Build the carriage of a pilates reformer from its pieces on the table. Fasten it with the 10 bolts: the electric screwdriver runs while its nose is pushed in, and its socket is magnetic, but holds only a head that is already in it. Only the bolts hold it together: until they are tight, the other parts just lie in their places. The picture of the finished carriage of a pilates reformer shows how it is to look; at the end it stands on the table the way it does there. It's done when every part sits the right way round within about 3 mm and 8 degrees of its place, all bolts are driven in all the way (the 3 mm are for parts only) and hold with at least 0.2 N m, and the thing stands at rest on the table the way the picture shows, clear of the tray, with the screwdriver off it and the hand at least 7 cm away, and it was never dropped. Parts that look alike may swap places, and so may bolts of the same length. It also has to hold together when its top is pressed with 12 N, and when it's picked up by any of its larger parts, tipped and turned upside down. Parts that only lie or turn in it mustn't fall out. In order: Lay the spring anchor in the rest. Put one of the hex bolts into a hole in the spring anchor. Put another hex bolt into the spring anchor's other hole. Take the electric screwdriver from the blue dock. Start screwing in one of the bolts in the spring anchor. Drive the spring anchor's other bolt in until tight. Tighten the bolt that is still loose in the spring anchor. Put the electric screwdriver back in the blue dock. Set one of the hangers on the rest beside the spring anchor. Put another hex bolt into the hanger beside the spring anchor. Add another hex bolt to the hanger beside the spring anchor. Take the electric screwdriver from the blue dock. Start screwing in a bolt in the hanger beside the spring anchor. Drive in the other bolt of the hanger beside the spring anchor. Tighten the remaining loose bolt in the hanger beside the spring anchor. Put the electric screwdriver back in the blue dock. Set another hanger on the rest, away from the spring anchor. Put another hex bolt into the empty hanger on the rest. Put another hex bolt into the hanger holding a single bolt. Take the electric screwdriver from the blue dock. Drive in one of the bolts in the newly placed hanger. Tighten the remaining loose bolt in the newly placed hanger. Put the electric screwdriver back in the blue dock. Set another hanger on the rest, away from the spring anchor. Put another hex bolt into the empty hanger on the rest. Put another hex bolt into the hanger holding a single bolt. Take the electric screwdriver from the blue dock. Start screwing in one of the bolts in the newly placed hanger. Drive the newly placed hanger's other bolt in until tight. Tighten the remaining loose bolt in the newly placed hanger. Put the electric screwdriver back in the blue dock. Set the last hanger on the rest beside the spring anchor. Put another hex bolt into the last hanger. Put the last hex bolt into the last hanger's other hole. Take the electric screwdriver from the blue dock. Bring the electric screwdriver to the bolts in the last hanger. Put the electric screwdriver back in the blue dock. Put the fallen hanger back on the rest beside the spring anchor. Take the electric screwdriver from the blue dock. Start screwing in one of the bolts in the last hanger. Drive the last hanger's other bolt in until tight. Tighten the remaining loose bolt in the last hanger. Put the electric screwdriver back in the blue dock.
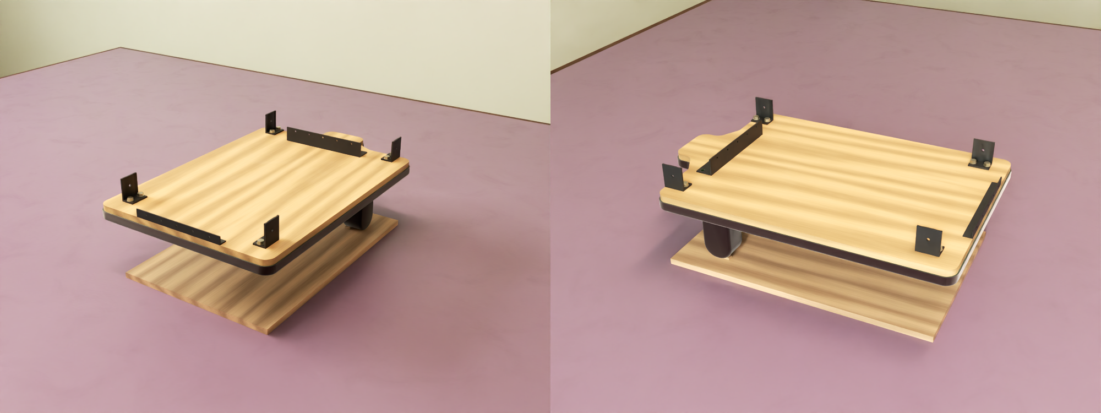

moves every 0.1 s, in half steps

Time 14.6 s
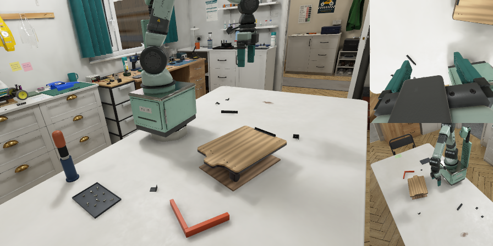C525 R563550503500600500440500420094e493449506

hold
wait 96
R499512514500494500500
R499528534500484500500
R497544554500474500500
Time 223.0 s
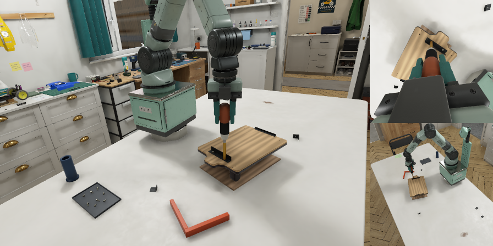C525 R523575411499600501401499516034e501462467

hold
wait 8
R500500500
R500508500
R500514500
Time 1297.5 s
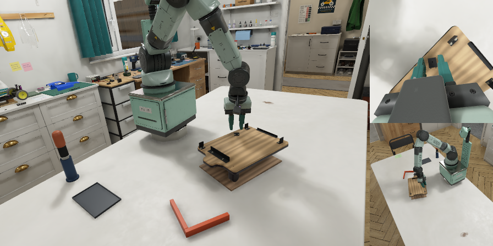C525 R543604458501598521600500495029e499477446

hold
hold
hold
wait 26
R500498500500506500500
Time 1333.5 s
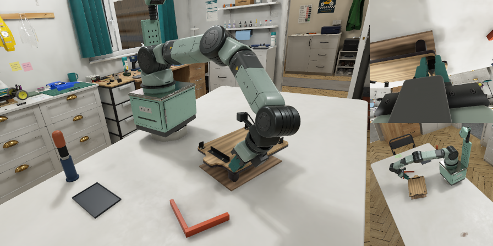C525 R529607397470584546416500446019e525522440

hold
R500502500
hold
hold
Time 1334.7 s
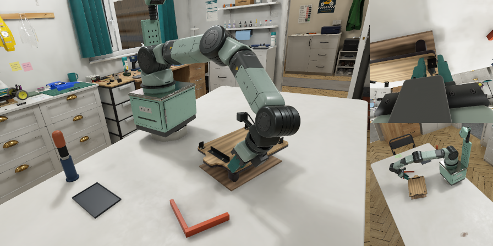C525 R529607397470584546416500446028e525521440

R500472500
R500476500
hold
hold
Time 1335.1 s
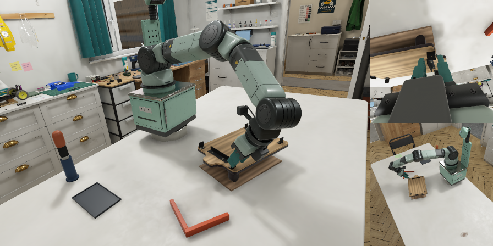C525 R529602397470584546416500446028e525518441

R500500500
hold
Re462474474
hold
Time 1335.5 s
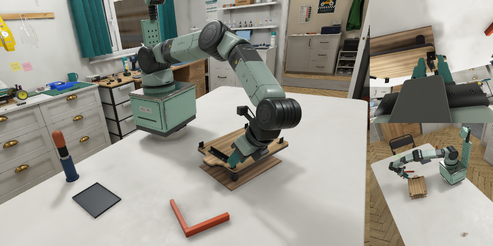C525 R529603398470583546416500446028e522517439

hold
hold
hold
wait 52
R500502500
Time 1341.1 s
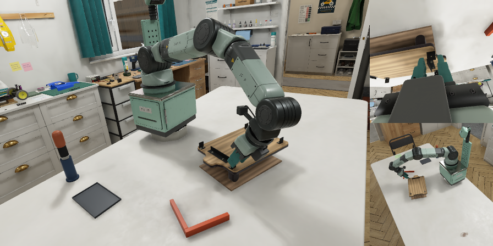C525 R529602397470584546416500446028e520515438

R500514500
R500524500
R500524500
R500516500
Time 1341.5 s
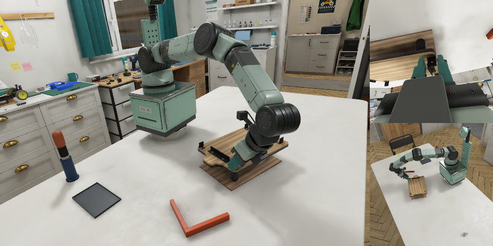C525 R529606397470584546416500446028e520518437

R500510500
R500506500
R500504500
R500502500500500500472
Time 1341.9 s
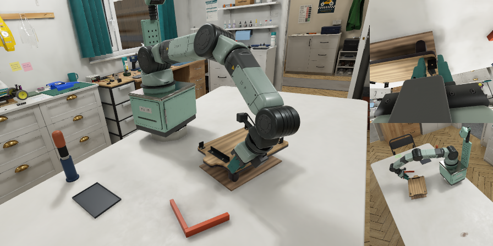C525 R529607397470584546416500446028e520519437

hold
hold
hold
hold
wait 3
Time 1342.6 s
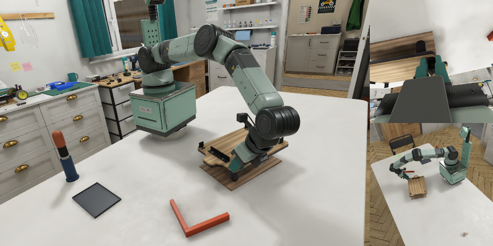C525 R529608397470584546416500446019e520519437

hold
hold
hold
hold
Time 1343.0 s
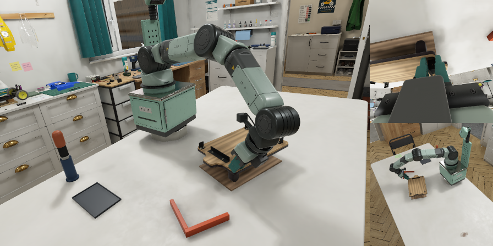C525 R529608397470584546416500446019e520519437

hold
hold
hold
Re477490484
hold
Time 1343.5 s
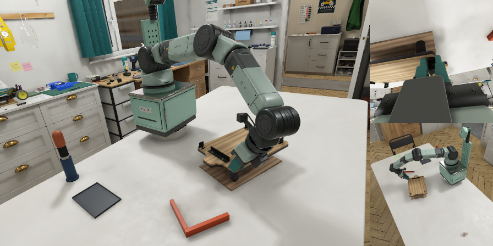C525 R529608397470583546416500446019e519518436

hold
hold
hold
hold
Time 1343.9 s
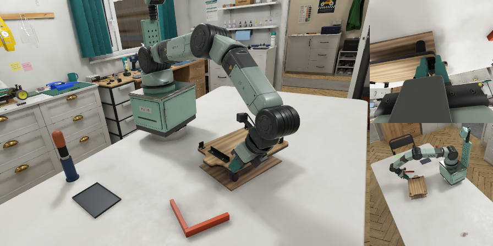C525 R529607397470584546416500446019e517518435

hold
hold
hold
hold
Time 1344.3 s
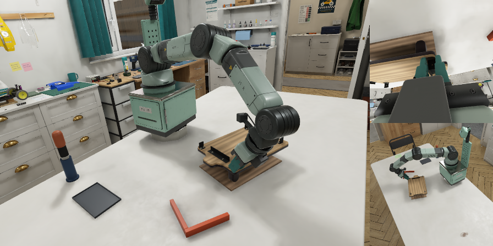C525 R529608397470584546416500446019e517518435

hold
hold
hold
hold
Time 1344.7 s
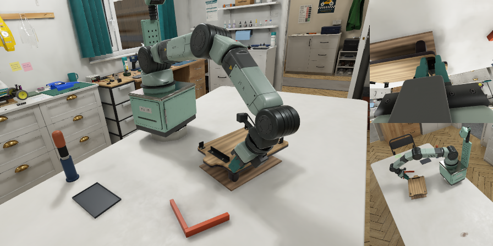C525 R529608397470584546416500446019e517518435

hold
hold
hold
hold
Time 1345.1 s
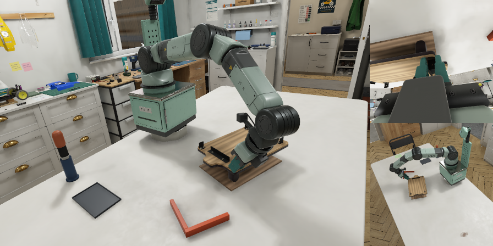C525 R529608397470584546416500446019e517518435

hold
hold
hold
hold
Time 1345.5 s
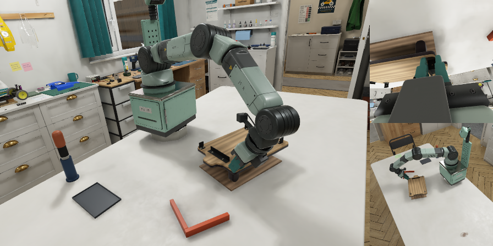C525 R529608397470584546416500446019e517518435

hold
hold
hold
hold
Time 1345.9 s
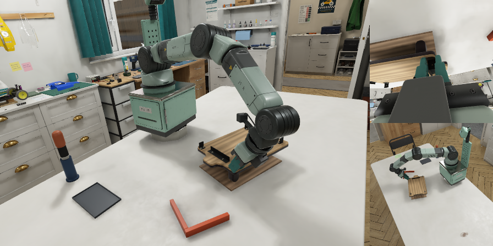C525 R529608397470584546416500446019e517518435

hold
hold
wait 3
R500500502502498502500
hold
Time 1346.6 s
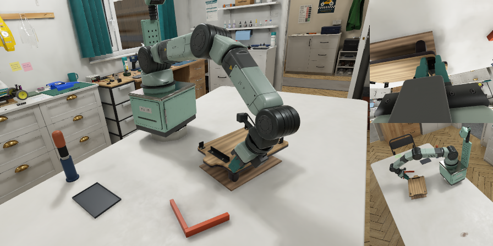C525 R529607397470584546416500446019e518518435

hold
hold
hold
hold
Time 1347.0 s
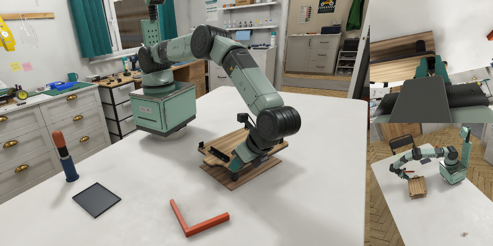C525 R529608397469583546417499445019e518519435

hold
hold
hold
hold
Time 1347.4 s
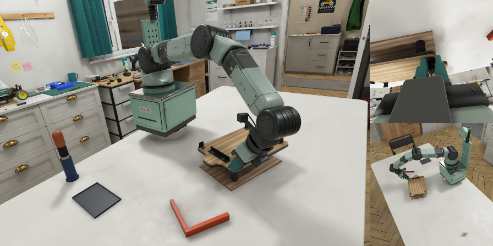C525 R529608397469583546416499445019e518519435

hold
hold
hold
hold
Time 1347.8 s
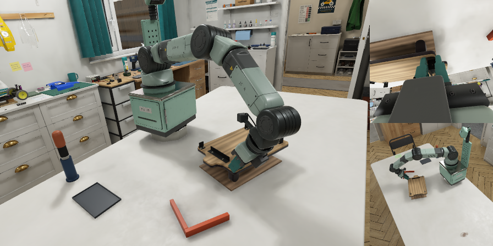C525 R529608397469583546416499445019e518519435

hold
hold
hold
hold
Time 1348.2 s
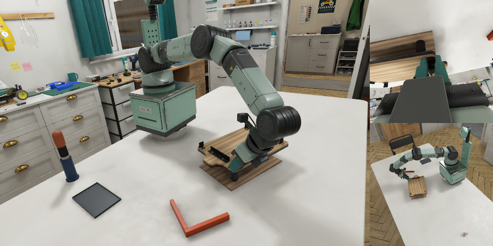C525 R529608397469583546416499445019e518519435

hold
hold
hold
hold
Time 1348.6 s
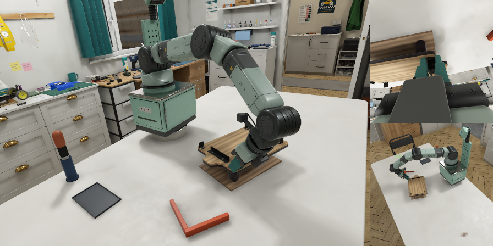C525 R529608397469583546416499445019e518519435

hold
hold
hold
hold
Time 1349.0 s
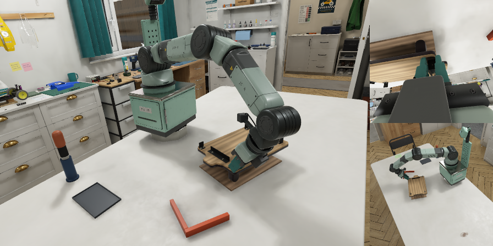C525 R529608397469583546416499445019e518519435

hold
hold
hold
hold
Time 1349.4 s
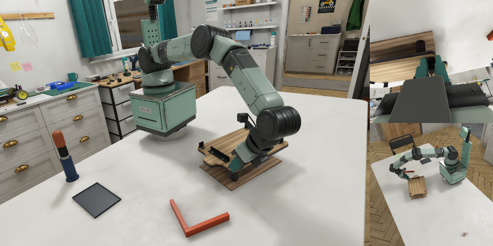C525 R529608397469583546416499445019e518519435

hold
hold
hold
hold
hold
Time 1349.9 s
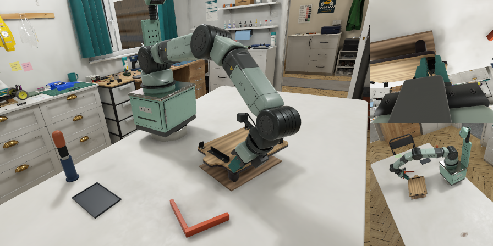C525 R529608397469583546416499445019e518519435

hold
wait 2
R500500500498502498500
R500500500498504498500
hold
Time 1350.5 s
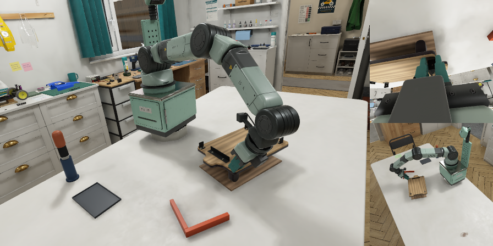C525 R529607397470584546416500446019e517517435

hold
hold
hold
hold
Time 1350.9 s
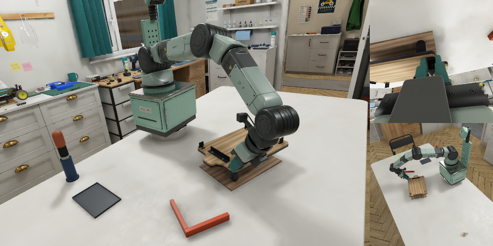C525 R529608397471584546416500446019e517518435

hold
Re493500493
hold
hold
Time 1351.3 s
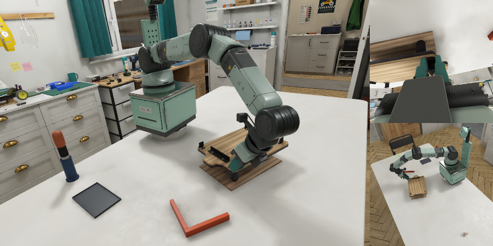C525 R529608397470584546416500446019e516517434

hold
hold
hold
hold
